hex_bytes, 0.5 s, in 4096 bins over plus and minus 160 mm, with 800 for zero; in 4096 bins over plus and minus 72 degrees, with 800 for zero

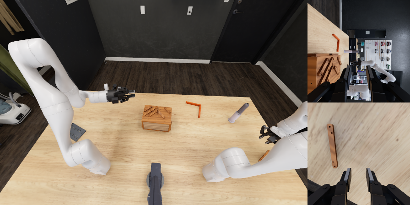R 717 727 299, -1 100 0, -55 0 84, 30. L -147 551 528, 97 8 21, 8 -100 0, 31. Camera 1581, 0 77 64, 100 0 0

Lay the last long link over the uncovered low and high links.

8AC4C0A1F80380080DA64800800800800800800A47
